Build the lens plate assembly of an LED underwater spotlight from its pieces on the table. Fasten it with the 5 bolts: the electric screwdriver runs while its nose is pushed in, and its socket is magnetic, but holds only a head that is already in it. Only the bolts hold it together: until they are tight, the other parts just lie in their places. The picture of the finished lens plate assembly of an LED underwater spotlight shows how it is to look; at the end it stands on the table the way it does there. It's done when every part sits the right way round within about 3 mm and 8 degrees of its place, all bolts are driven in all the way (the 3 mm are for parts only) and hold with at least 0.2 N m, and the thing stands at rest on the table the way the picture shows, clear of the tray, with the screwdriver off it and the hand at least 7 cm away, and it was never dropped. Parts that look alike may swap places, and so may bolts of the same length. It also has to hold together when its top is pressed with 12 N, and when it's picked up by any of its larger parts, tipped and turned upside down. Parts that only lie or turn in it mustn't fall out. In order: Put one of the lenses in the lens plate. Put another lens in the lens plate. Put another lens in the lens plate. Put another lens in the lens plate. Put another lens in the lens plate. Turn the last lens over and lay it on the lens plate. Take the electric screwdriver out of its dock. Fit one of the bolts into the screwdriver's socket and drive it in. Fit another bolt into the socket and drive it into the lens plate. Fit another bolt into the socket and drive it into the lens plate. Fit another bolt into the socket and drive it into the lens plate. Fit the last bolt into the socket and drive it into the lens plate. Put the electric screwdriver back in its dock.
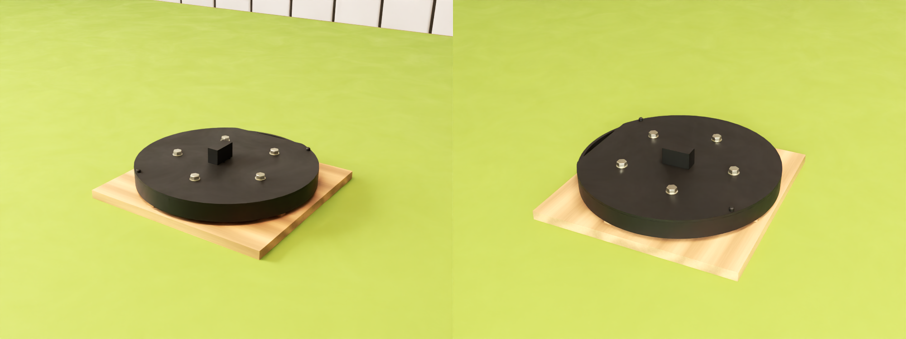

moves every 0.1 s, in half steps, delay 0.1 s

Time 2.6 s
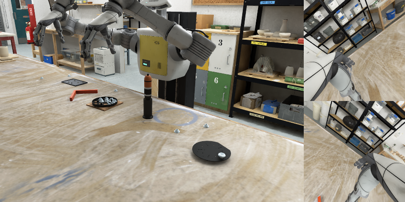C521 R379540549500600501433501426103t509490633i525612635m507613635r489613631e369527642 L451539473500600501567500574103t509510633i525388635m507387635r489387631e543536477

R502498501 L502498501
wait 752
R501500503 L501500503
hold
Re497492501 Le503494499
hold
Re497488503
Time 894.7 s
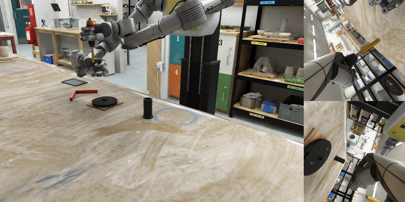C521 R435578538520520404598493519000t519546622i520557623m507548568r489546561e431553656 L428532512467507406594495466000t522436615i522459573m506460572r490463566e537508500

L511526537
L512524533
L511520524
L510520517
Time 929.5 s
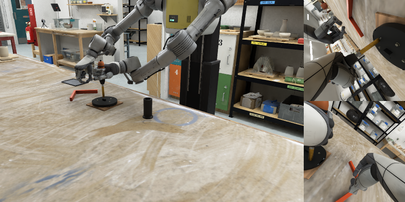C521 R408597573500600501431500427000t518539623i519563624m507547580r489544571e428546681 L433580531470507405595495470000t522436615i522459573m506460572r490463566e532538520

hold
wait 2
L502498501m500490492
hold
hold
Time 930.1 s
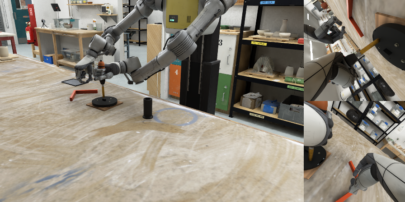C521 R408597573500600501431500427000t518539623i519563624m507547580r489544571e428546681 L433580532470507405595495470000t522436615i522459573m506460572r490463566e532539520

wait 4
Lm501490492
hold
hold
hold
L502500501
L504502502
L504504500m500490491
L504508500r499492493e494500504
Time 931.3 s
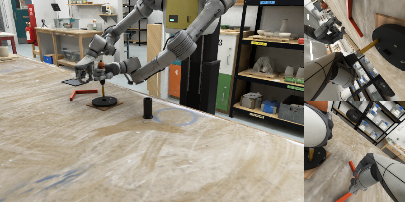C521 R409597573500600501431500427000t518539623i519563624m507547580r489544571e428546681 L433581532470507405595496470000t522436615i522459573m506460572r490463566e533539521

L503510499
L502508501m499490492
L504508502
L504508502
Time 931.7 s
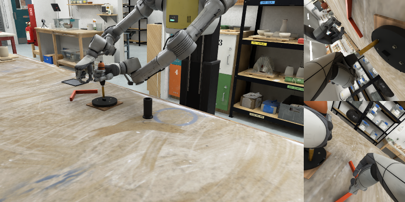C521 R409597573500600501431500427000t518539623i519563624m507547580r489544571e428546680 L433582531470508405595496470000t522436615i522459573m505460572r490463566e532538521

L504510502
hold
L504510500
L504512502m501490492
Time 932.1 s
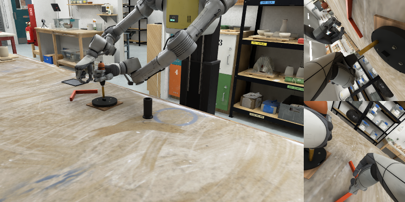C521 R409597573500600501431500427000t518539623i519563624m507547580r489544571e428546680 L433582531470509405595496470000t522436615i521459573m505460572r489463566e532539521

L504512502
hold
hold
hold
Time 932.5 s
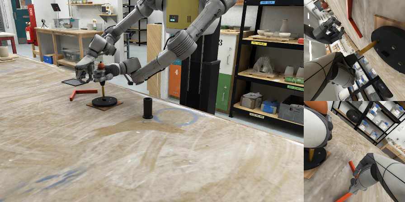C521 R409597573500600501431500427000t518539623i519563624m507547580r489544571e428546680 L433582531470509405595496470000t522436615i521459573m506460572r489463566e532539521

L505512504
hold
hold
Lr500492493
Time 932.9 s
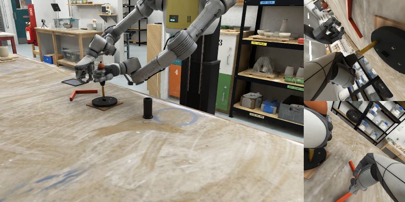C521 R409597573500600501431500427000t518539623i519563624m507547580r489544571e428546680 L433582531470509405595496470000t522436615i521459573m506460572r489463566e532539521

hold
hold
hold
hold
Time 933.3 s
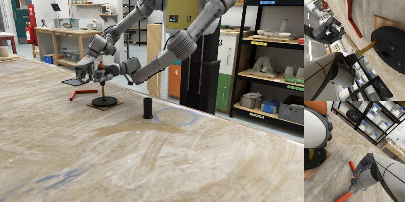C521 R409597573500600501431500427000t518539623i519563624m507547580r489544571e428546680 L433582531470509405595496470000t522436615i521459573m506460572r490463566e532539521

hold
hold
hold
hold
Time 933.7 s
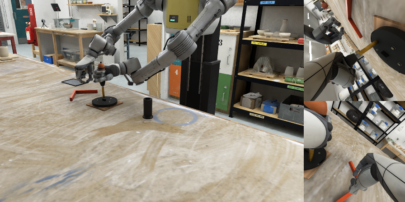C521 R409597573500600501431500427000t518539623i519563624m507547580r489544571e428546680 L433583531470509405595496470000t522436615i521459573m506460572r490463566e532539521

Li501491489
hold
hold
hold
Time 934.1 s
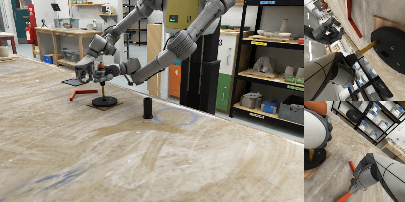C521 R409597573500600501431500427000t518539623i519563624m507547580r489544571e428546680 L433583531470509405595496470000t523436615i521459573m506460572r490463566e532539521

hold
Lr500492494
hold
hold
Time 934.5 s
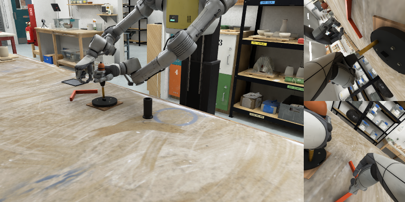C521 R409597573500600501431500427000t518539623i519563624m507547580r489544571e428546680 L433583531471509405595496470000t523436615i522459573m506460572r490463565e532539521

hold
Li502492488
hold
Lr499492493
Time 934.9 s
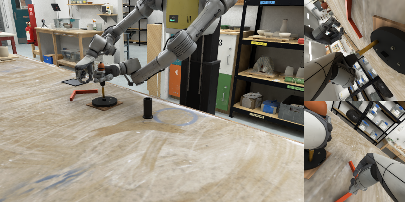C521 R409597573500600501431500427000t518539623i519563624m507547580r489544571e428546680 L433583531470509405595496470000t523436615i522459573m506460572r490463566e532539521

hold
Li501492488
L503504503
L502500501
L502498501498500499500
L500500494505500498500m500491491
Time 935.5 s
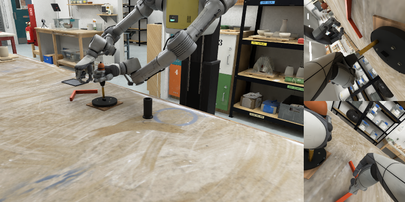C521 R408597573500600501431500427000t518539623i519563624m507547580r489544571e428546680 L433582531470509405595495470000t523436615i522459573m506460572r490463566e532539520

L499506482517500496500i500492488
L497514475525500493500
L495520472529500493500
L493522471530500491500e510488482
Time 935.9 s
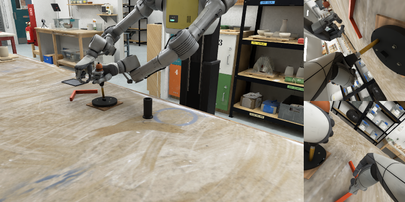C521 R408597573500600501431500427000t518539623i519563624m507547580r489544571e428546680 L431585527471526408595496469000t523436615i522459573m506460572r490463566e535537517

L493522471532500490500
L494520474530500491500
L494520478529500493500
L496512483522500494500m499490492
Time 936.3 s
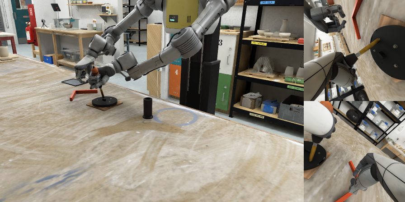C521 R408597572500600501431500427000t518539623i519563624m507547580r489544571e428546680 L429591521474548416595496468000t523436615i521459573m506460572r490463566e537535513

L499498491512500496500
L503480499
L506466502495500502500m500490492e495482491
L506454507489500506500
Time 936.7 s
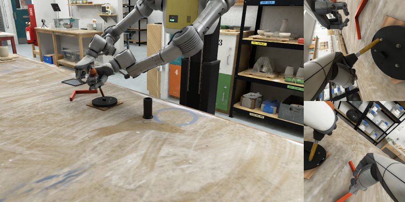C521 R408597573500600501431500427000t518539623i519563624m507547580r489544571e428546681 L429588521475551418595495468000t523436615i521459573m505460572r490463566e538532511

L508442512482500506500
L509436519478500506500
L508436523475500509500e481484503
L509444525475498509500
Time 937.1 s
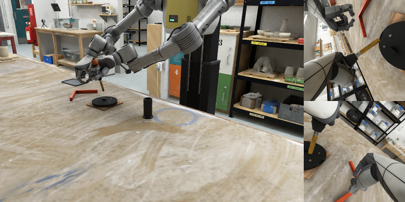C521 R408597573500600501431500427000t518539623i519563624m507547580r489544571e428546681 L430576524472537412595496468000t523436615i521459573m506460572r490463566e536529510

L510452524475498507500
L508462518480500507500
L507472514485500505500
L505484509490498502500i501492488
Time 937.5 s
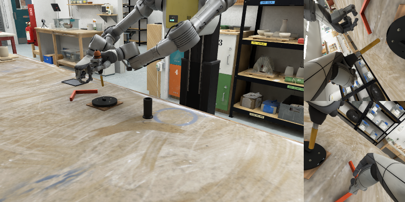C521 R408597573500600501431500427000t518539623i519563624m507547580r489544571e428546681 L432567527470522407595495469000t523436615i521459573m506460572r490463566e533528511

L505492504m501490492
hold
hold
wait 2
Lm500490492
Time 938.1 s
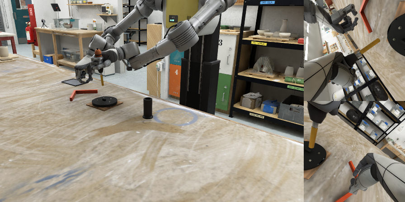C521 R408597573500600501431500427000t518539623i519563624m507547580r489544571e428546681 L432567528471520406595495470000t523436615i522459573m506460572r490463566e533528512

hold
hold
hold
hold
Lm499490492
hold
hold
hold
hold
hold
hold
Lm500490492
hold
hold
hold
hold
hold
hold
Lm501490492
hold
hold
Li500492487
hold
hold
Lm500490492
hold
hold
hold
Lm499490491
hold
hold
hold
hold
Lm500490492
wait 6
Li501492488
Lm501490492
hold
hold
hold
hold
hold
Lm500490492
hold
hold
hold
hold
Lm499490492
R499492502t500498500i500502500 L503492499
R495486507502500501500 L503484497
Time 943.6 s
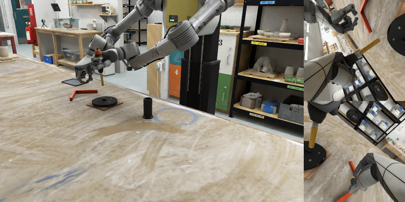C521 R408597573500600501431500427001t518538623i519563624m507547580r489544571e428546681 L432566528471520406595495470000t523436615i522459573m506460572r490463566e533528512

R488476508 L502470494499502502500e498478490
R483466510504498500500 L501458492497502503500
R474454515508498501500 L501442492495502502500
R467442521511496500500 L501430492495502502500
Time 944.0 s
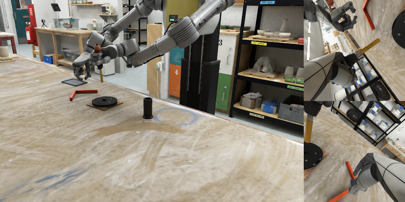C521 R404591575499600504432502427003t517537623i519565624m507547580r489544571e425540682 L431559526470517406595496469000t523436615i522459573m506460572r490463566e533523509

R462432529512492498500 L500422489495502502500e495456481
R460426538512488498500 L500424489494502504500m500490492
R460426548514482497500 L501430487492502503500
R462430555515476495500 L500436489
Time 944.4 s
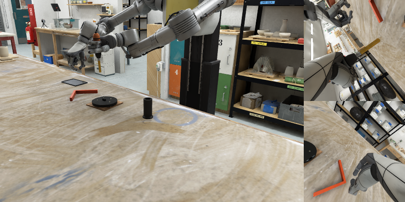C521 R395577583499599513439510422003t517537623i519565624m507547580r489544571e418525686 L431544524468512406594496467000t523436615i522459573m506460572r490463566e533515505

R464444561512470492500 L500442489495500502500e496464488
R465460563508468490500e490414544 L502452490495500502500
R468480567504466491500 L501458492497500503500
R473494569501466492500 L501464492497500501500m501490492
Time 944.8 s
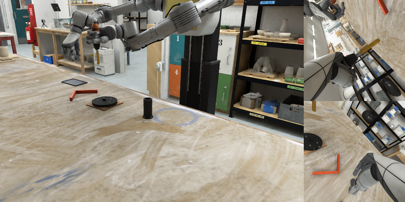C521 R388568596501598519459518411003t517537623i519565624m507547580r489544571e416507696 L430533522467508406594496467000t523436615i522459573m506460572r490463566e533508503

R479514571499466493500 L504474495497502501500
R483526571494466493500 L505478498
R485544572490466494500 L504486500
R485556572489468495500
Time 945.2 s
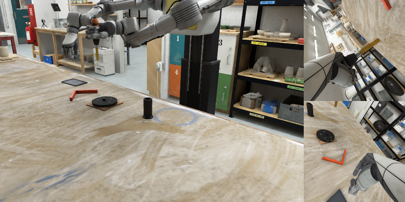C521 R384574611501599516483516403003t517537623i519565624m507547580r489544571e419498706 L430529521466506406594496466000t523436615i522459573m506460572r490463566e533506501

R489564567488474497500
R497566559487478499500 Lr499492493
R502564553489482500500 Lm500490491
R507560546489486500500 Li500492488
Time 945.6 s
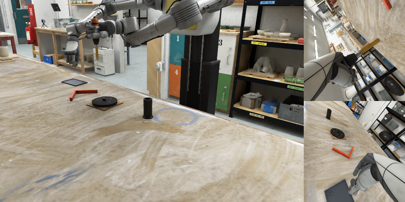C521 R382588624500600507500507400003t517537623i519565624m507547580r489544571e423500712 L430529521466506406594496466000t523436615i522459573m506460572r490463566e533506501

R509554541491490501500
R509548536493492501500 Lm499490492
R508544532493494501500
R507542525495496502500
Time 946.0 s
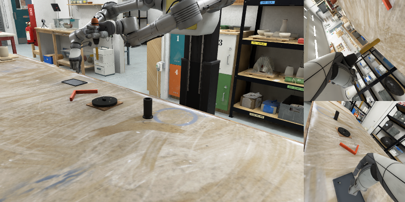C521 R383599631500600501506501400003t517537623i519565624m507547580r489544571e426506715 L430529521466506406594496466000t523436615i521459573m506460572r490463566e533506501

R504536517497496501500
R505530509
R504522502
R502514501
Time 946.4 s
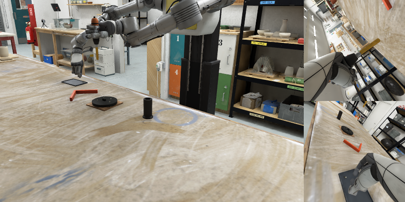C521 R383606633500600499508499400003t517537623i519565624m507547580r489544571e427511715 L430529521466506406594496466000t523436615i521459573m505460572r490463566e533506501

R502508501 Lm500490492
hold
hold
hold
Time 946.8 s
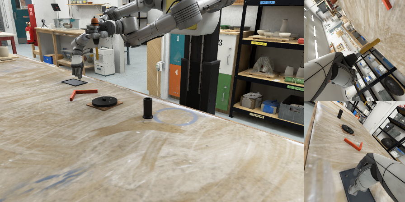C521 R383608633500600500508500400003t517537623i519565624m507547580r489544571e428512714 L430529521466506406594496466000t523436615i521459573m506460572r490463566e533506502

hold
Lm501490492
hold
hold
hold
Li501492488
hold
hold
hold
Lm500490492
hold
hold
hold
Lm499490492
hold
Lr500492493
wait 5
Lr499492493
Lm500491491
hold
hold
hold
hold
Lm501490492
hold
hold
R504498500
R510500498499502502500 Lm500490492
R514504497500504500500
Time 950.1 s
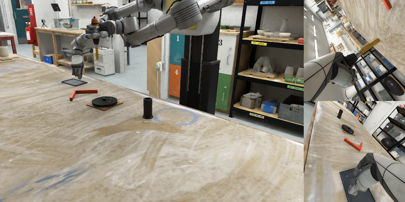C521 R383608633499600499507499400003t517537623i519565624m507547580r489544571e428512715 L430529521466506406594496466000t523436615i522459573m506460572r490463566e533506502

R518508494500506500500
R516512494
R515516495499504502500
R512516498
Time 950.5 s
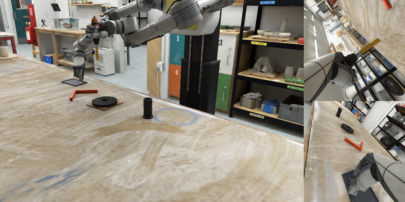C521 R386611632499600499504499400003t517537623i519565624m507547580r489544571e428514715 L430529521466506406594496466000t523436615i522459573m506460572r490463566e533506502

R506512500
R502508501 Lm499490492
R502506501
R502502501
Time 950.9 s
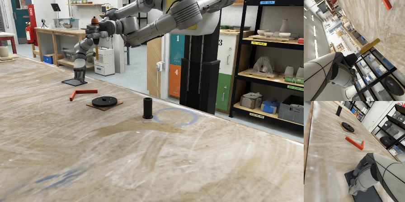C521 R387614632499600499504499400003t517537623i519565624m507547580r489544571e429516714 L430529521466506406594496466000t523436615i522459573m506460572r490463566e533506502

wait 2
Ri499500500
Ri499500499 Lm500490492
Rt500502500i500498500
R502498501t501505500i501495500
Rt501505500e494500493
Rt501505500i501495500
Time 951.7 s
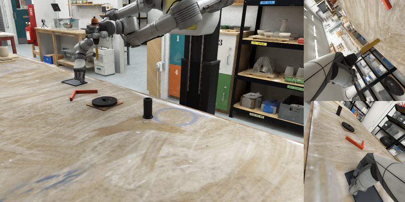C521 R386614632499600499504499400000t518540623i519562624m507547580r489544571e428515714 L430529521466506406594496466000t523436615i522459573m506460572r490463566e533506502

Rt501505500i500495500
Rt500501499i500499499
Rt500503498i500497498m500500499r500500498
Rt500503498m500500496r500500497
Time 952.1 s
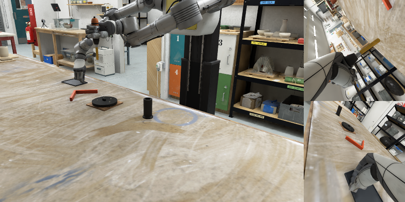C521 R386614632499600499504499400000t518543622i519559624m507547580r489544571e428515714 L430529521466506406594496466000t523436615i522459573m506460572r490463566e533506501

Rt500504499i500496499r500500497
Rm500500497r500500497 Li500492488m501490492
Rt500503499m500500497r500500497
Rt500503499i500498499m500500497r500500497
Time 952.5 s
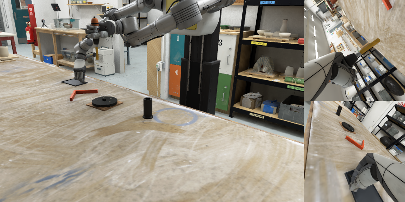C521 R386614632499600499504499400000t519545622i520556623m507547576r489544567e428515714 L430529521466506406594496466000t523436615i521459573m506460572r490463566e533506501

Rm500500497r500501497
hold
Lm500490492
R500496500r500501499
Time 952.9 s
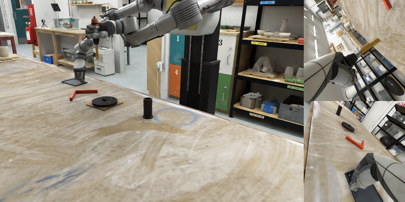C521 R386614632499600499504499400000t519546621i520556623m507547572r489545564e428515714 L430529521466506406594496466000t523436615i521459573m506460572r490463566e533506501

R496496498
R493496497
R488496497
R487496499
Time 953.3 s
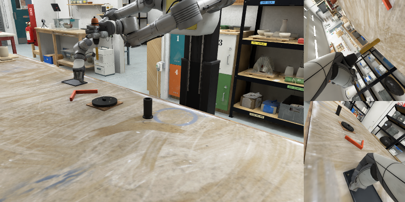C521 R384614632499600499504499400000t519546621i520556623m507547572r489545563e428516713 L430529521466506406594496466000t523436615i521459573m506460572r490463566e533506501

R487496501 Lm499490492
R489498500m500501499
R492498499
R494498500
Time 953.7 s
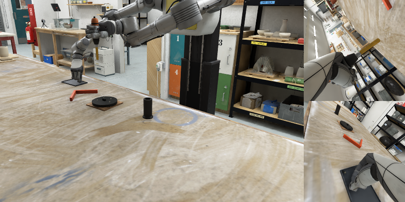C521 R382614632499600499504499400000t519546621i520556623m507548571r489546563e427517712 L430529521466506406594496466000t523436615i521459573m505460572r490463566e533506501

hold
R500498500
Lm500490492
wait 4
Rt499500500i500500499m500500502r500499502 Li501492488
Rt499495500i499505500r500499505 Lm501490492
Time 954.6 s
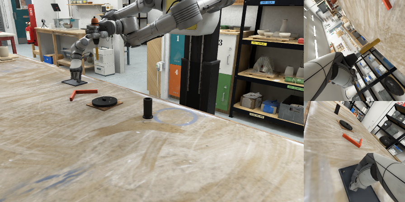C521 R381614632499600499504499400000t519546621i520557623m507548572r489545564e427518712 L430529521466506406594496466000t523436615i521459573m506460572r490463566e533506501

Rt499492501i499507501m500498505r500498507
Rt499493501i499507501m500498505
Rm500500505r500499503
Rm500500502
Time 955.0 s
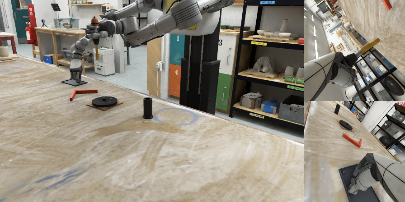C521 R381614632499600499504499400001t518538622i519564624m507547578r489543571e427517712 L430529521466506406594496466000t523436615i522459573m506460572r490463566e533506501

Rt500499500m500500502r500500501 Lr499492493
Rm500500502 Lm500490492
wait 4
Lm499490492
R502496501
R502490501
R502484501
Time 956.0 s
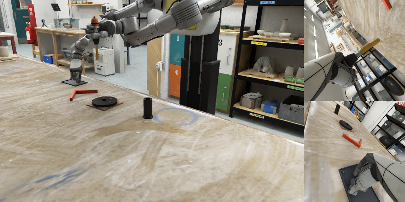C521 R381614632499600499504499400002t517537622i519565624m507547580r489543571e427517712 L430529521466506406594496466000t523436615i522459573m506460572r490463566e533506501

R499478502
R494474504
R489476506
R488482508t500502500i500498500
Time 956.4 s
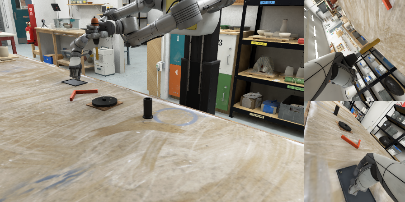C521 R379609633499600499504499400002t517537622i519565624m507547580r489543571e427514712 L430529521466506406594496466000t523436615i522459573m505460572r490463566e533506501

R491486507t500503499i500498499
R494490504t501507498i501493497m500500498r500501498 Lm500490492
Rt501511496i502490495m500500496r500500497
R502496501t501509497r500500497
